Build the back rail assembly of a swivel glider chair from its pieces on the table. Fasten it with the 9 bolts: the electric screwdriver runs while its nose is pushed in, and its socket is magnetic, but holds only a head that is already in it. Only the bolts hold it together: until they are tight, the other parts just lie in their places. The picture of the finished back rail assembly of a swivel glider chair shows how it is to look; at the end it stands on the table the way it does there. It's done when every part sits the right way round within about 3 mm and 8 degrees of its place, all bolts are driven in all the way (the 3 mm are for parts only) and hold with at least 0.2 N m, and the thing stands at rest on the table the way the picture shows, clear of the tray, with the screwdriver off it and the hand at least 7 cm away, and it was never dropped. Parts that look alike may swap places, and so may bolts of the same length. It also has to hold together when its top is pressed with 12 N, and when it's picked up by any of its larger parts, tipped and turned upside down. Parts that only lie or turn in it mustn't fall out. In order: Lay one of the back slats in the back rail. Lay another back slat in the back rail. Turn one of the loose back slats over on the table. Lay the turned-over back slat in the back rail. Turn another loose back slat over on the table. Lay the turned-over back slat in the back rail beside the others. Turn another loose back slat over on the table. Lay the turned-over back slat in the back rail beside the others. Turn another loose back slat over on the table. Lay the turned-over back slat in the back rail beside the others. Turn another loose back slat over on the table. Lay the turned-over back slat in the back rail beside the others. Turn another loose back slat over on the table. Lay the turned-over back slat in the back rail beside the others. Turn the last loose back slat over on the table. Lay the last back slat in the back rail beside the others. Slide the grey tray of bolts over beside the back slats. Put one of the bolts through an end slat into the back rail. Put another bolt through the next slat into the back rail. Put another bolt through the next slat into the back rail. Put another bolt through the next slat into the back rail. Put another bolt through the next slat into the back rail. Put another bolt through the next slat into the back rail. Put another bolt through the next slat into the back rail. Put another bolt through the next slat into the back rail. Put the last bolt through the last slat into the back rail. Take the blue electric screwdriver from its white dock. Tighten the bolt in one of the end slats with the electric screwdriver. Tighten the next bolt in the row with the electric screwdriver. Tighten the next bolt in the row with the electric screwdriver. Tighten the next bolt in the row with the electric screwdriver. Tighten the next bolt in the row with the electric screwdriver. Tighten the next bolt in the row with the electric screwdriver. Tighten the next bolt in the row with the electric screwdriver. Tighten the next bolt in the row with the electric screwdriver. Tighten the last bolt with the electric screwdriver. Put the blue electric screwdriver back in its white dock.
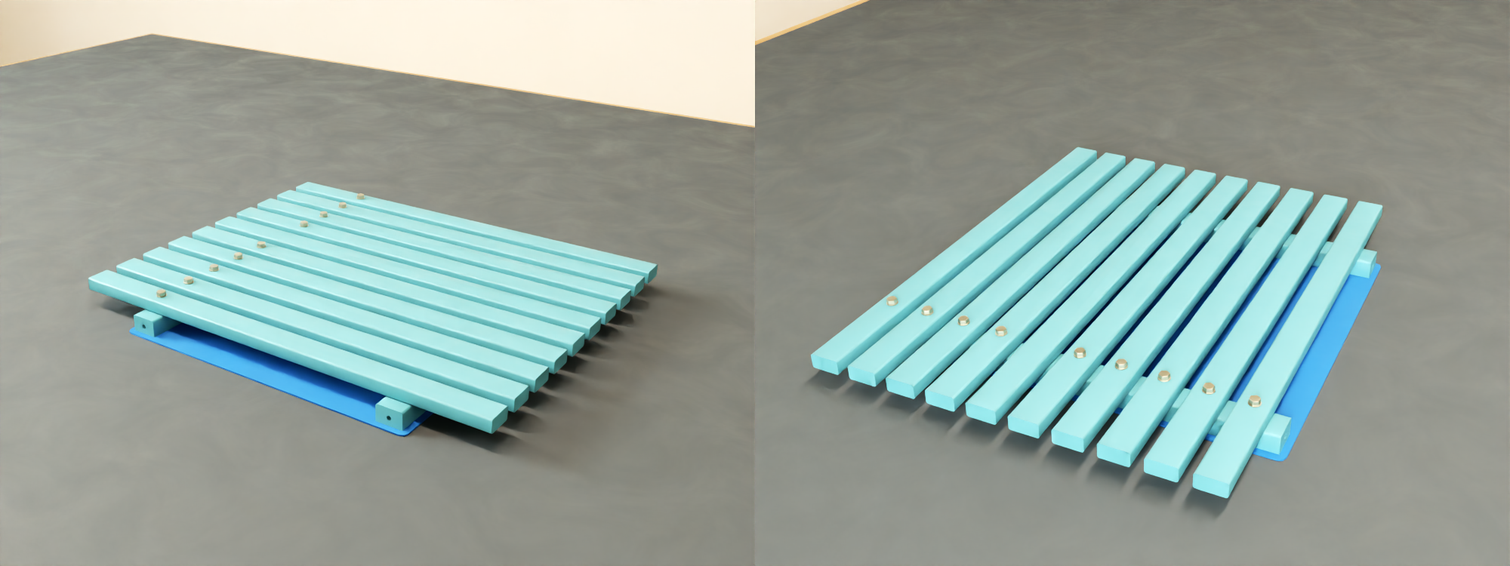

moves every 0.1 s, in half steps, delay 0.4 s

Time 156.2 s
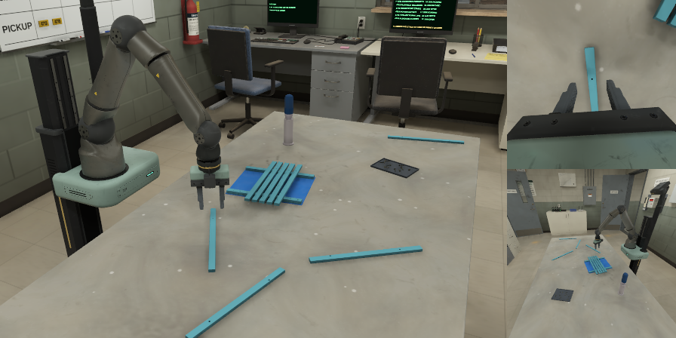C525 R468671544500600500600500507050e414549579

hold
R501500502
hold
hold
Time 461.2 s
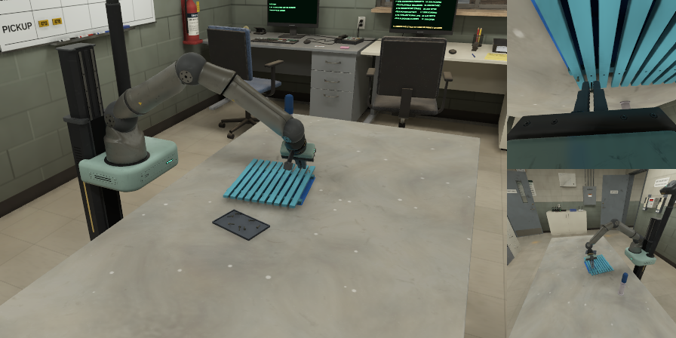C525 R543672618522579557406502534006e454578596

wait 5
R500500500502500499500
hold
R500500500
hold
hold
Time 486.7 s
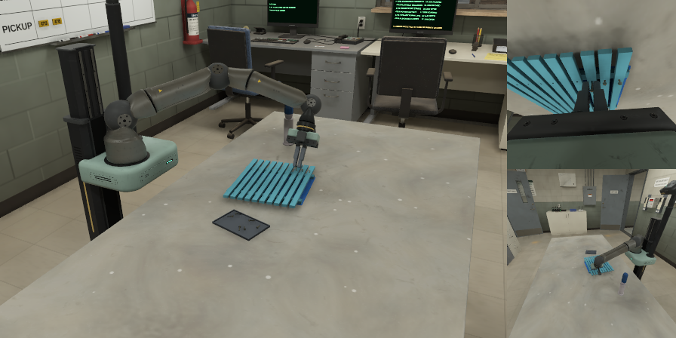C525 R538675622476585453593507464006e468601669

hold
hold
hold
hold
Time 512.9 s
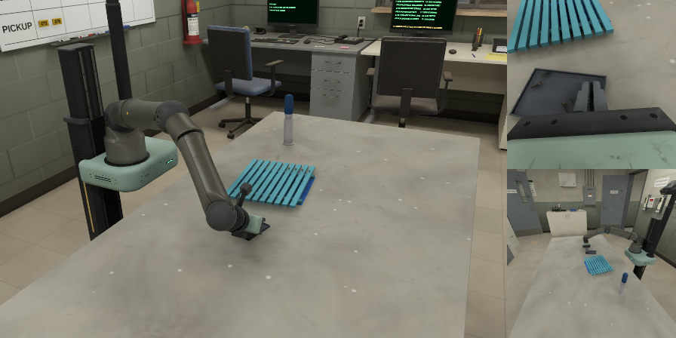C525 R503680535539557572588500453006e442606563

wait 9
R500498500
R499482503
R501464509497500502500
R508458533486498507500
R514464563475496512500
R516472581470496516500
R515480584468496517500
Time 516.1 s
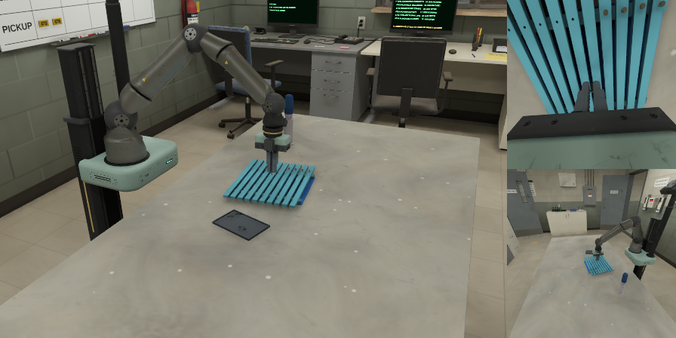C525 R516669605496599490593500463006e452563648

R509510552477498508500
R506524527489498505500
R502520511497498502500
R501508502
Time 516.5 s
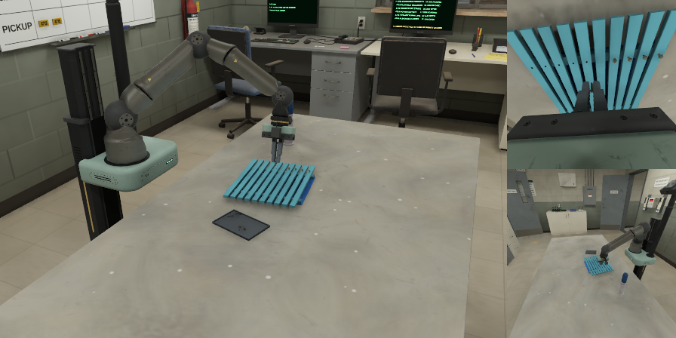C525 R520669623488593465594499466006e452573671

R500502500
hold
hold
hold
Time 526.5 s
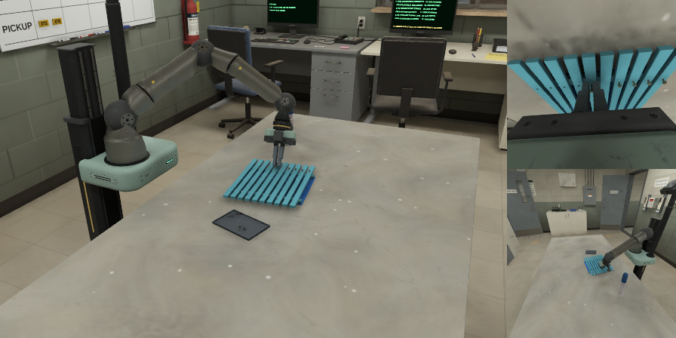C525 R520676628485589457594500467006e453582680

R483472449508518497500
R473486421511528495517
R470494412513532494500
R468496410513532494500
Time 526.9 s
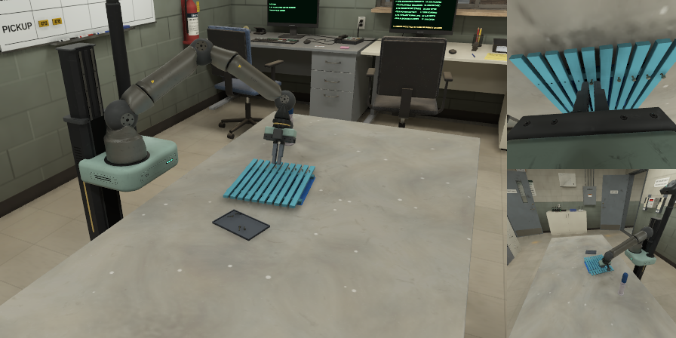C525 R520673627485589457594500466008e453581679

R469498408510532493500
R470500409509532492500
R470500409510532491500
R471500406510532491500
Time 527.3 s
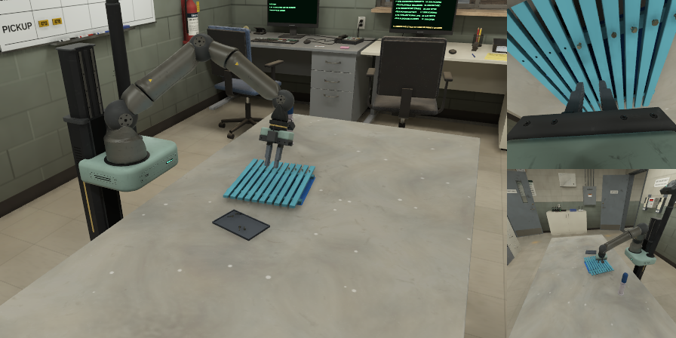C525 R514670610480593469585500447025e454575669

R472500405508532490500e514500435
R473500407508532490500
R473502407508532490500
R472502405507532488500
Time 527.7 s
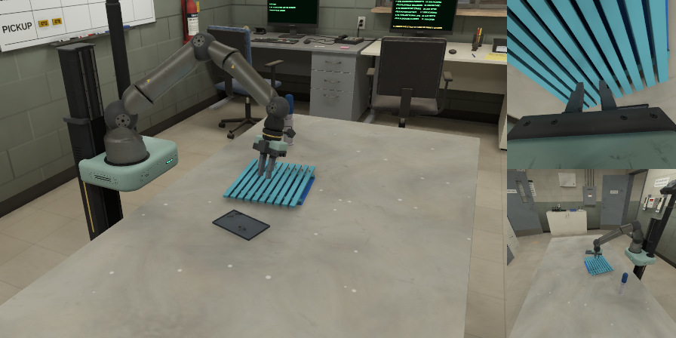C525 R507669589480596481569500427025e457572655

R471504406505532487500
R471506406505532487500
R472508405504532488500
R473512407503532486500
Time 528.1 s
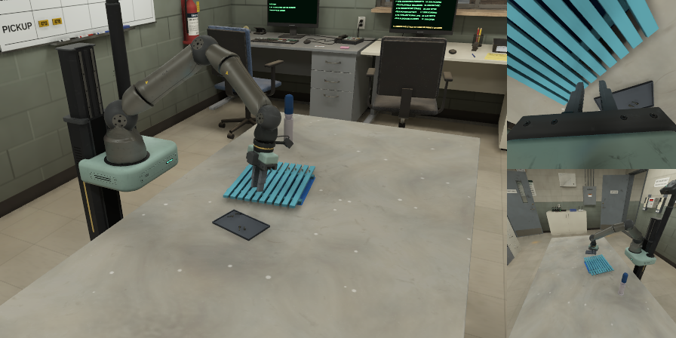C525 R501670568485598492548500412025e460572639

R476516410503530486500
R480520420502526489500e500526440
R487530448500516493500
R495530479499508496500
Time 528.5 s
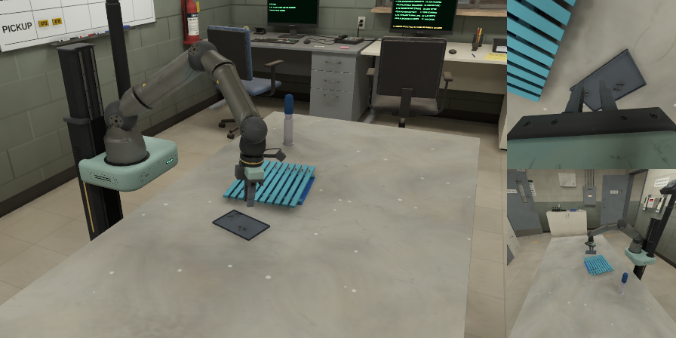C525 R495671547493600499525500403025e460574622

R498518494
hold
hold
hold
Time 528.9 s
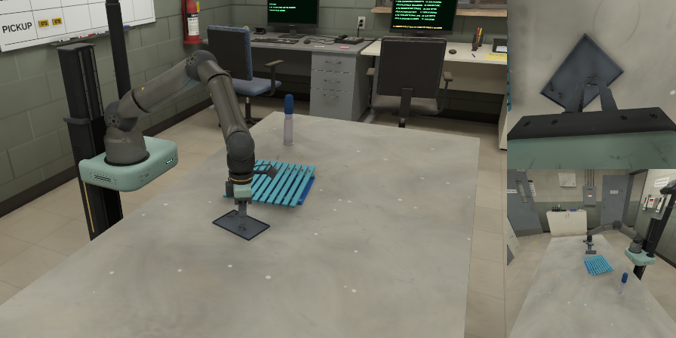C525 R491677533500600500509500400025e460579609

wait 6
R507506500
R516516502
R514518503
R506514501
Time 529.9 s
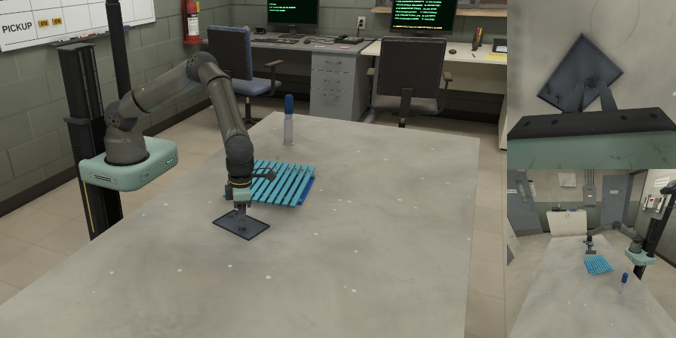C525 R491678532501600500508500400025e461580608

R503510501
R501508502
R500506500
hold
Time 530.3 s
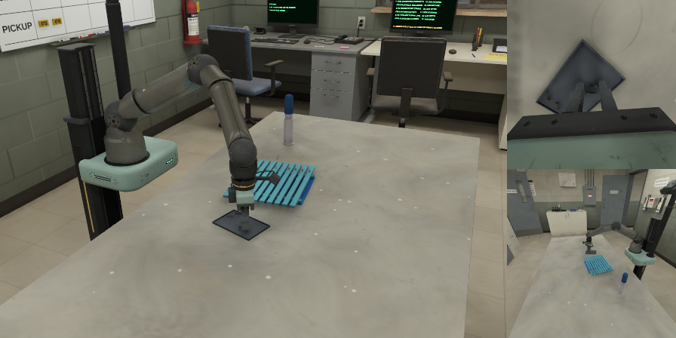C525 R494681533501600501508500400025e462582608

hold
hold
hold
hold
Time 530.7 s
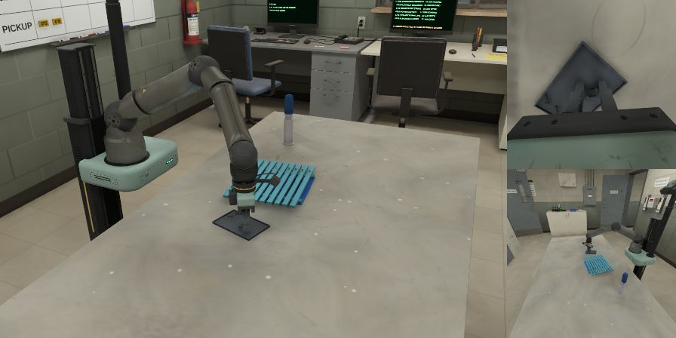C525 R494683533501600500508500400025e462583607

R500500500500500500491
hold
hold
hold
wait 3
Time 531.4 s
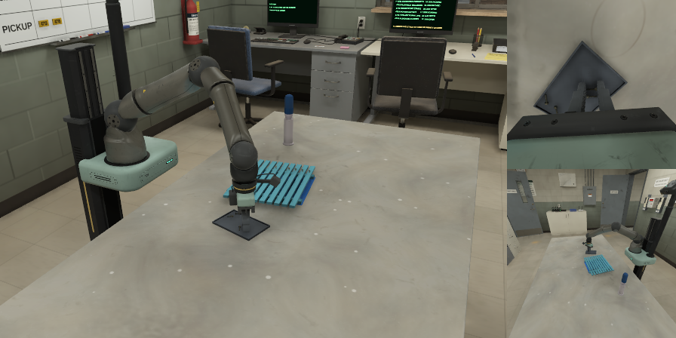C525 R494683533501600500508500400018e462583607

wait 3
R500496500
R501488502500504500500
R505484504500512500500
R510490508500520500500
R512498511500526500500
R509500510500526500500
R507502507500520500500
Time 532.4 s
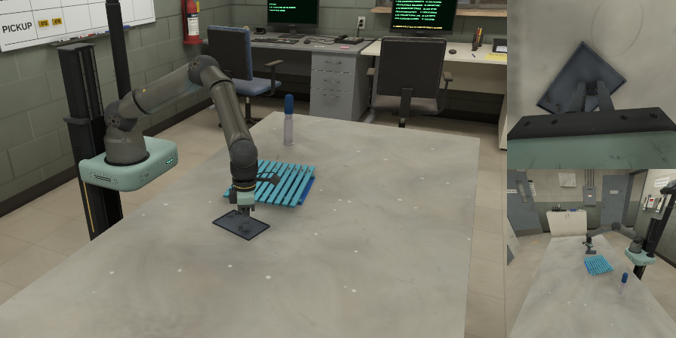C525 R494681533501600500505500400018e462582608

R506508506500514500500
R504512502
R501510502500502500500
R500508500
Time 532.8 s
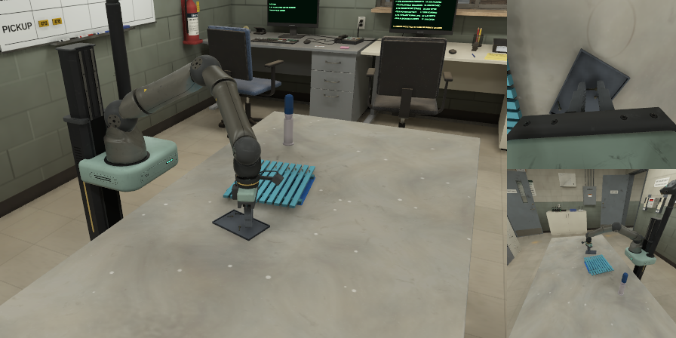C525 R496680535501600500487500401018e463583610

hold
hold
hold
hold
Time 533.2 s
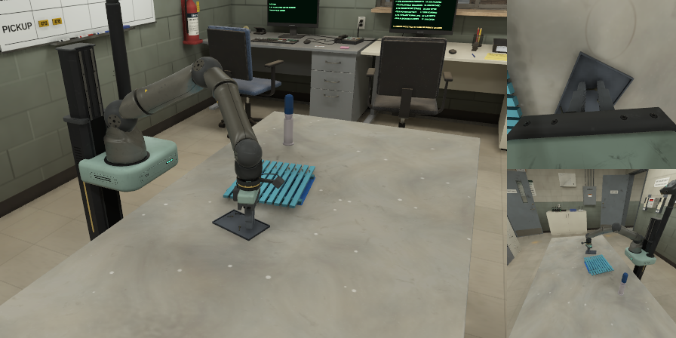C525 R497682536501600500482501402018e464584611

hold
hold
hold
R500500500500500500506
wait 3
R500490500
R500472500499498498500
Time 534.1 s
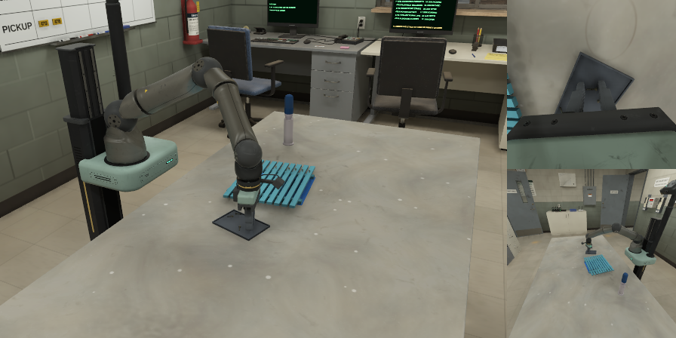C525 R497683535501600500482500402024e464585610

R502466499498490494491
R501480497499478488500
R502494496499472484496
R504498495499470481500
R503500498501468480500e477478477
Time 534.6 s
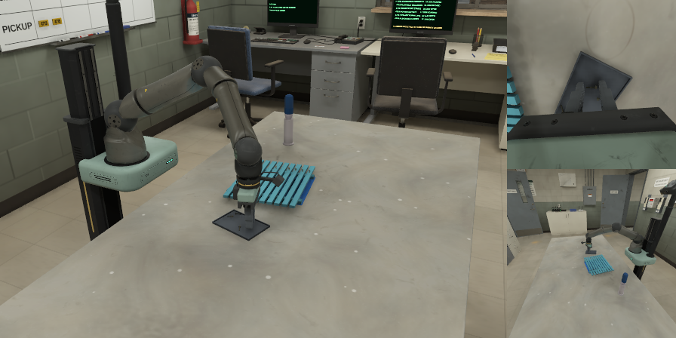C525 R497680535502600500483500401024e463583611

R503502498501468480500
R503502498504468481500
R502500499505470482500
R502502499507470481500
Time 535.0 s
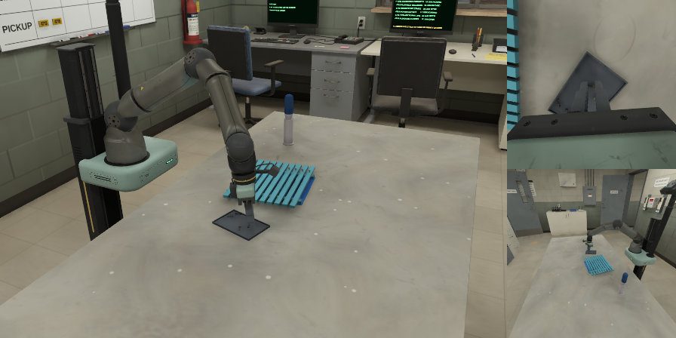C525 R498677535513599500503500400011e458576608

R503502501507468481500
R502500499508468483500
R502498503509470482500
R500500500510470483500
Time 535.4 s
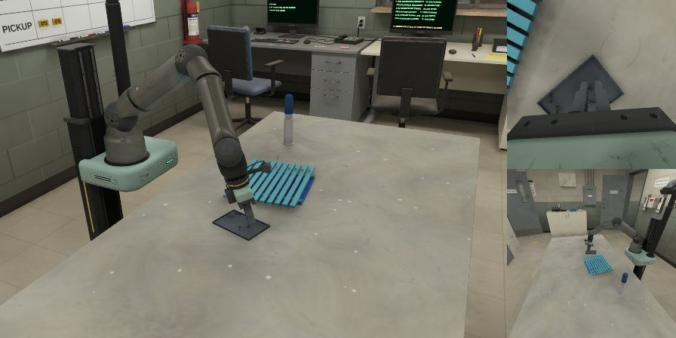C525 R498677534526596507527500404011e453573601

R500500500510468483500
R499502503512468485500
R498502501514468485500
R498500501514470485500
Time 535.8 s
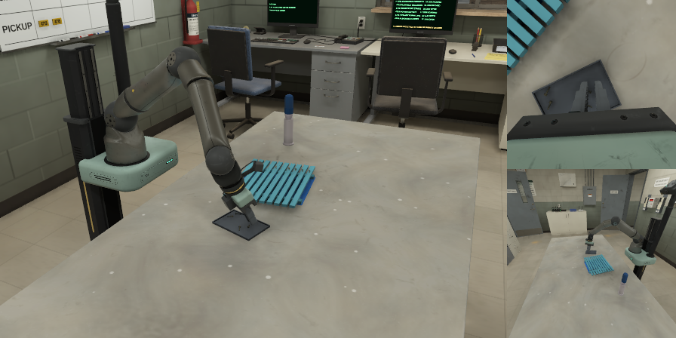C525 R499677535536591520550500413011e448573592

R497500502515470487500
R498498504515468487500
R497500502517468489500
R496500501518470490500
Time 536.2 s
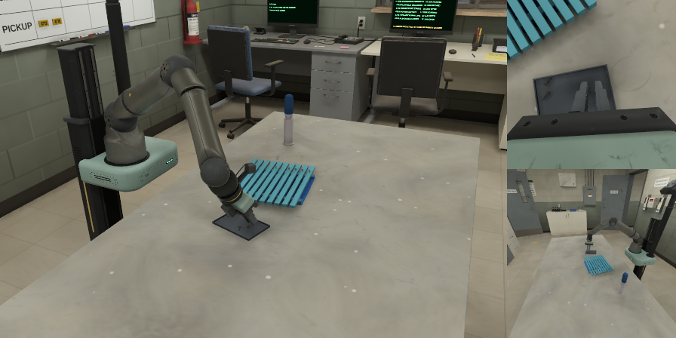C525 R499677535539584538570500428011e445578582

R496500501516470492500
R494500502516470492500
R494500502519468492500
R496500501518470495500
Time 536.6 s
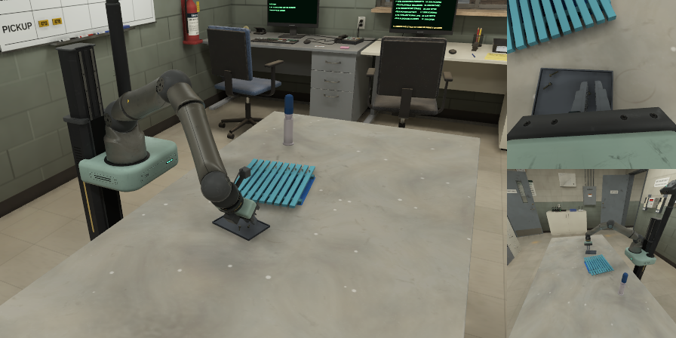C525 R498677535536575556585500447011e443588573

R496500501515476497500
R497500502512482497500
hold
hold
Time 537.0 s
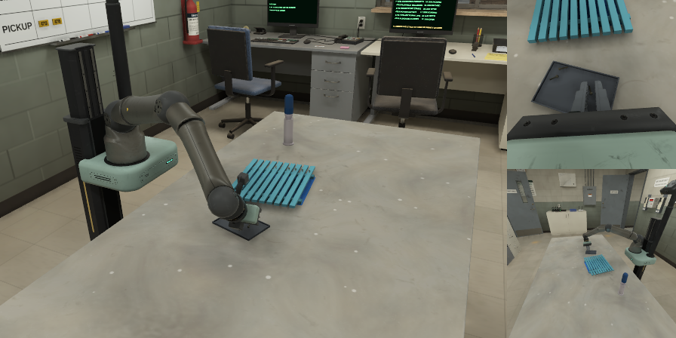C525 R497677536524564573595499469011e442602565

R500498500
hold
R500500500
hold
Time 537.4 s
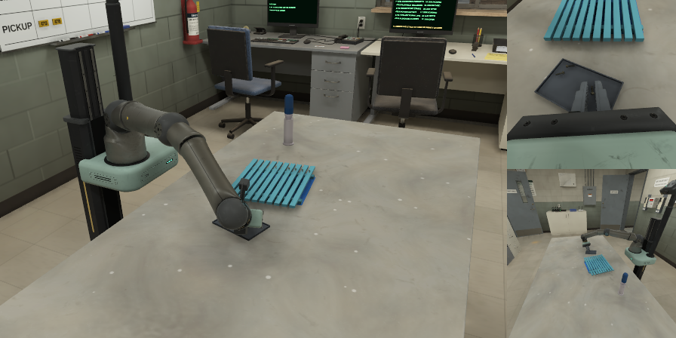C525 R496677536515557581598500482011e441614561

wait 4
R500506500
R500514500
R500516500
R501512502
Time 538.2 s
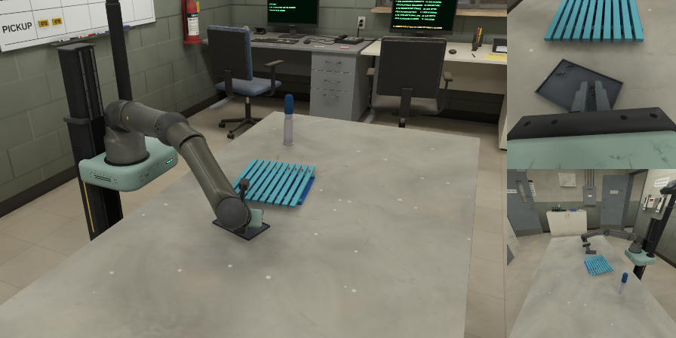C525 R496677536515557581598499482011e441614561

R500510500
R500508500
hold
hold
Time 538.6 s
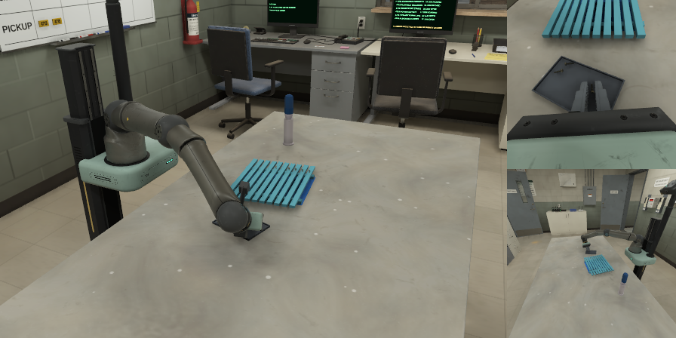C525 R496679536515557581598500482011e441616561

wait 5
R500500500500500500489
hold
hold
hold
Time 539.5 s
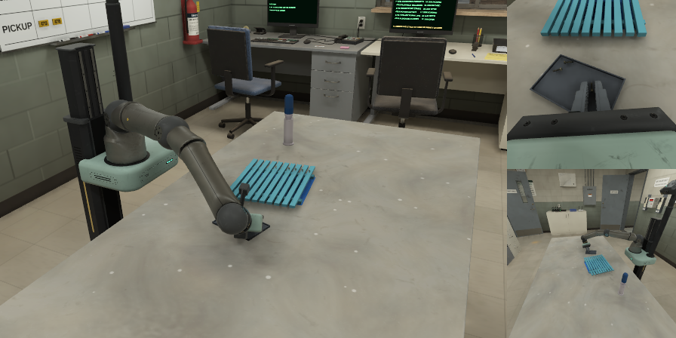C525 R496680536515557581598500482011e441617561

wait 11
R501486502
R502468506497500499500
R508460526488500503500e521418539
R514464553477502506500
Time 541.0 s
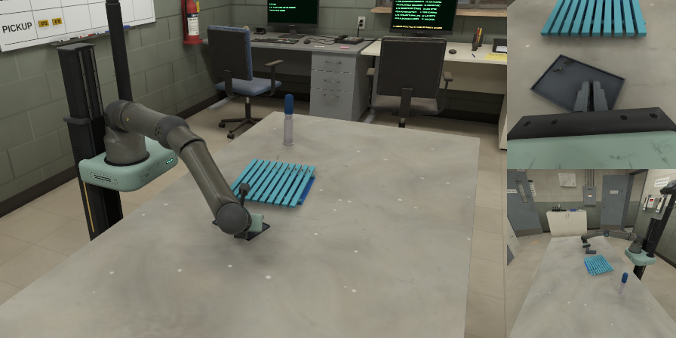C525 R496680536515557581598500482006e441617561

R517470571470504506500
R514476578466504506500
R515482584463502510500
R517488585463502510500
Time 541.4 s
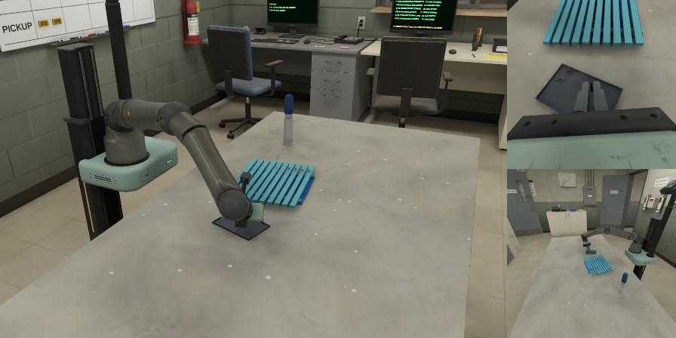C525 R497674540515562577598500481006e444607565

R517494583465504509500
R517498583465504509500e506438609
R520500583463504510500
R520502583463504510500
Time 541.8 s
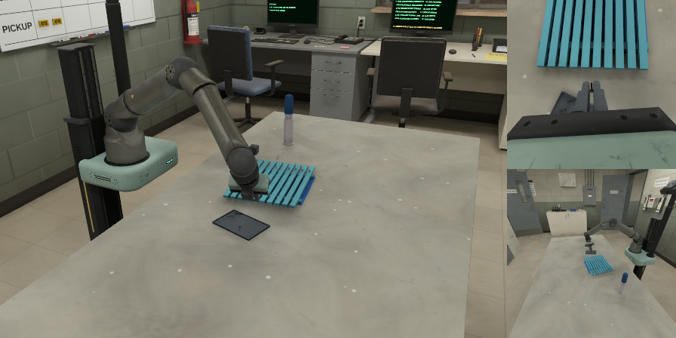C525 R501669558513581557598500479006e449579586

R517502583465502509500
R517502583465502509500
R517500583463504510500
R515500584463504510500
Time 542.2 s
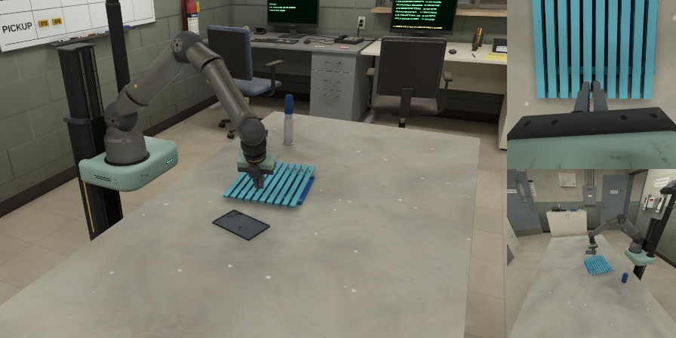C525 R505669577508594533597500475006e450564611

R514500582466504511500
R515500584466504511500e502522617
R517498583465504512500
R515496584465504512500
